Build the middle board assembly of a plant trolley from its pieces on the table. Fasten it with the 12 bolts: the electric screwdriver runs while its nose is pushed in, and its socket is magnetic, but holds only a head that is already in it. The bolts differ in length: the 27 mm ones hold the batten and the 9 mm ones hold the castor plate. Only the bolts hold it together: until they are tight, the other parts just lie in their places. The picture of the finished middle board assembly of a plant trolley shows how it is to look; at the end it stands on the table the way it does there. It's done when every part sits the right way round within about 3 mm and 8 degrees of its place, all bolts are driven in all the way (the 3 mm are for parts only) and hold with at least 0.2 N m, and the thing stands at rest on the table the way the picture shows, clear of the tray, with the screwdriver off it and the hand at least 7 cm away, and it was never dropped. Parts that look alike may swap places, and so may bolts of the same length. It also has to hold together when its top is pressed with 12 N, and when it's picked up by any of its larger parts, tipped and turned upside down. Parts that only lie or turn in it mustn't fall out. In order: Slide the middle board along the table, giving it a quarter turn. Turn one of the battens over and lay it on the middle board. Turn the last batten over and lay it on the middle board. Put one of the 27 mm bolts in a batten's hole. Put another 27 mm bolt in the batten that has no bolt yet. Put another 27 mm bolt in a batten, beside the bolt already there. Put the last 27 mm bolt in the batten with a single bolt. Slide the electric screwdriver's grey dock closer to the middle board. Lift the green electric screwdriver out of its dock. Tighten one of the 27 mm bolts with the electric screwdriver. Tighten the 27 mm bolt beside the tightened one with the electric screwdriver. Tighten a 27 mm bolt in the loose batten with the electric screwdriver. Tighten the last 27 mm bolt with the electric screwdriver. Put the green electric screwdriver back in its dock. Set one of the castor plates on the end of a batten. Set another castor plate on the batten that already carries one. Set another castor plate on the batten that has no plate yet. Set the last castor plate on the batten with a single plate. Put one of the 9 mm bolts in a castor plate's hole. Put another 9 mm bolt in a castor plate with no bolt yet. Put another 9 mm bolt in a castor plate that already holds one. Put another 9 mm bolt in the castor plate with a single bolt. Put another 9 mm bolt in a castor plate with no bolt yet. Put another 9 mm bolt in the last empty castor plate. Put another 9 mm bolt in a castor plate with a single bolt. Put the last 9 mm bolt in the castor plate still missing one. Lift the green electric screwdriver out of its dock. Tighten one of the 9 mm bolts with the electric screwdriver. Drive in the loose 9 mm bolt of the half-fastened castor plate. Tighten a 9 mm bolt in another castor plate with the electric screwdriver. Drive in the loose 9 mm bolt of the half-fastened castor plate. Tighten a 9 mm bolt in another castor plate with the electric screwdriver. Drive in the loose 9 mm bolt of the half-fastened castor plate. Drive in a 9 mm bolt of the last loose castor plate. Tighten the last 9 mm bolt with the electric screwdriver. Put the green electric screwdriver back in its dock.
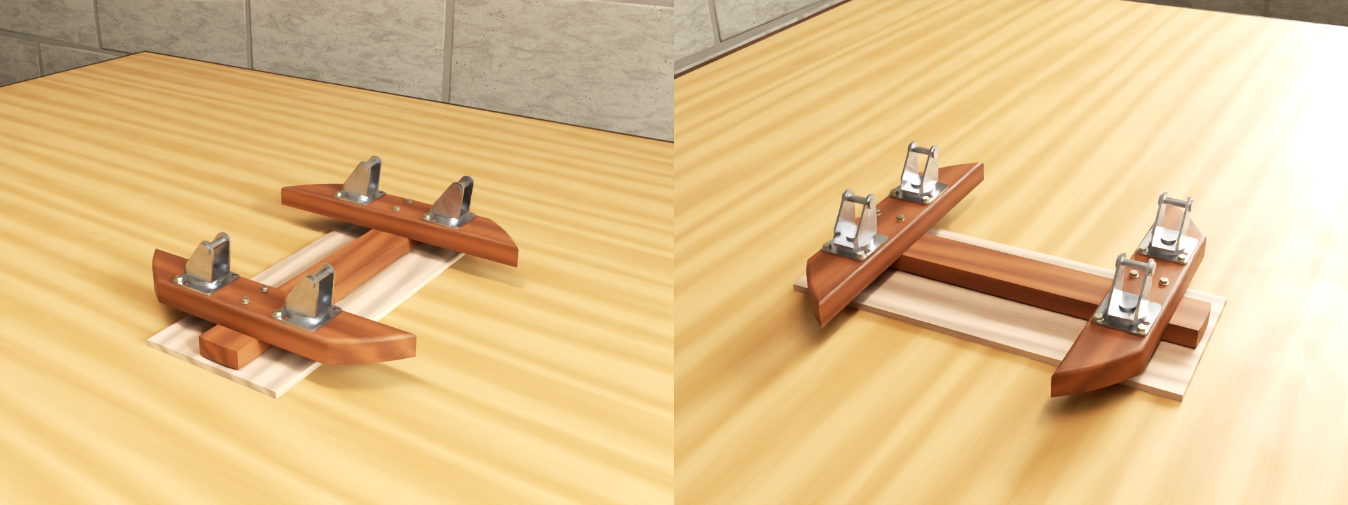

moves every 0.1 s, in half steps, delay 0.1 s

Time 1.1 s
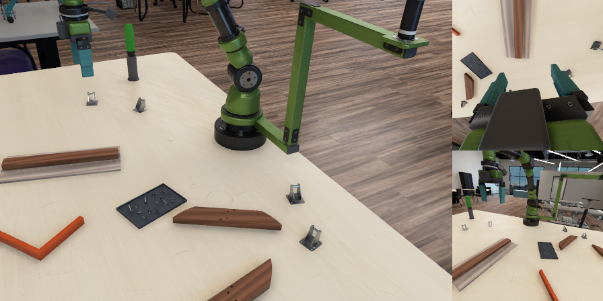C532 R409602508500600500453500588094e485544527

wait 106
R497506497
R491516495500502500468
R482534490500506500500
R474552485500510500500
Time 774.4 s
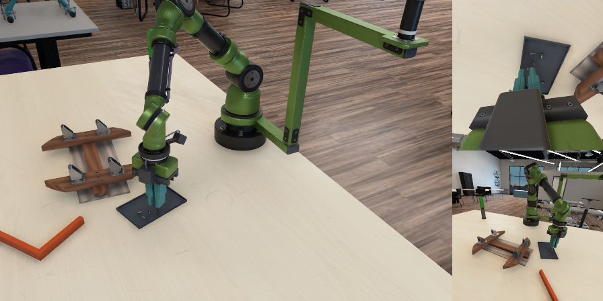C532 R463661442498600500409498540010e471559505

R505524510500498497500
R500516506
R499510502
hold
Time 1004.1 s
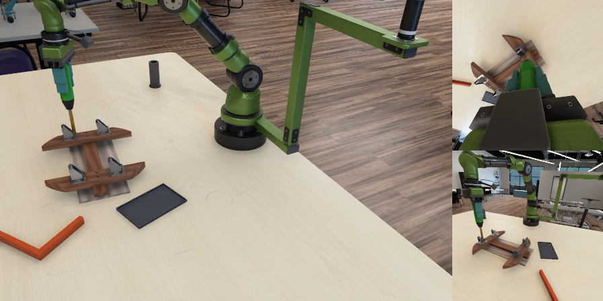C532 R392621516500600500503500600034e469555518

hold
hold
hold
hold
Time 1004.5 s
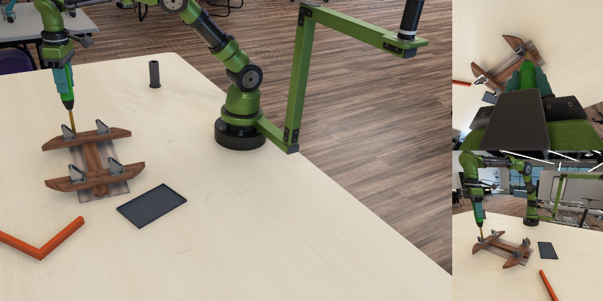C532 R392621516500600500503500600034e469555518

hold
R500502503498500499500
R499496507493500499500
R497498519483502498500
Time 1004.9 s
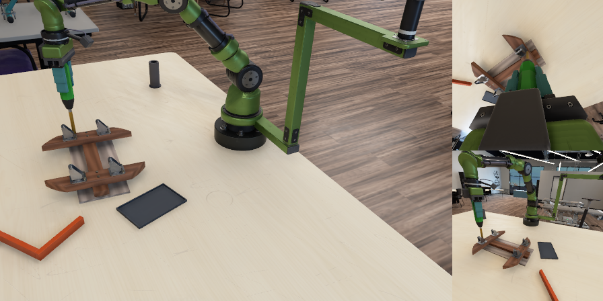C532 R392620517500600499503501600034e469555519

R496502529476500497500
R495504536470500498500
R497508537469500496500
R495510539469500496500
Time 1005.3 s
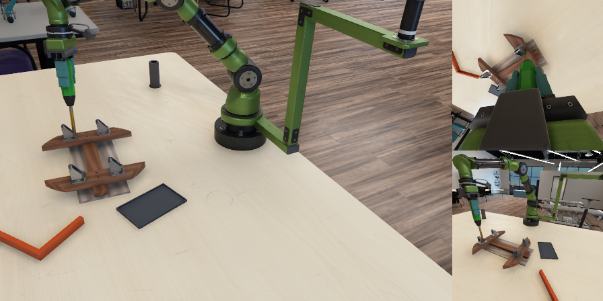C532 R391620524502598480504520598034e467555526

R495512539469500496500
R495508536471500496500
R496498531479500497500
R497476524489500498500
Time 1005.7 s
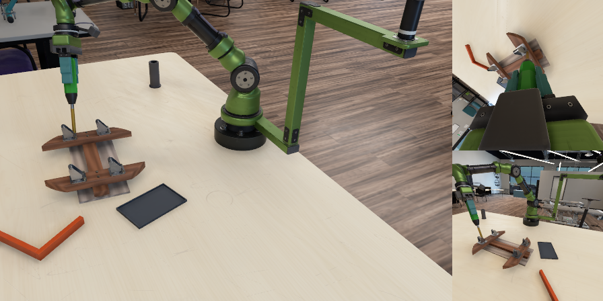C532 R390623532505591458504542591034e462559537

R498458517498500499500
R500454503506500500500
R503462484514500499500
R508476454527500500500
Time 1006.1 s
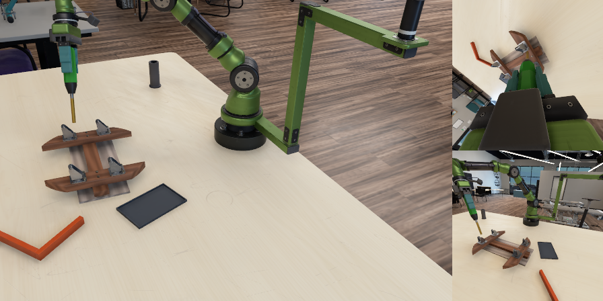C532 R390615534506591458505542591034e462560540

R513488431537500500500
R515492420541500504500
R516496418539500507500
R515504431533500508500
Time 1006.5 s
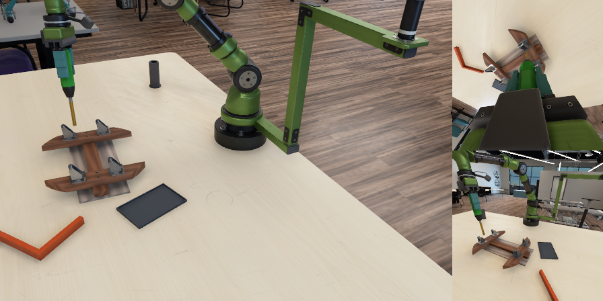C532 R393613519504599485504515599034e467555527

R512512450523500507500
R505518473510500504500
R502516489504498501500
R500508497
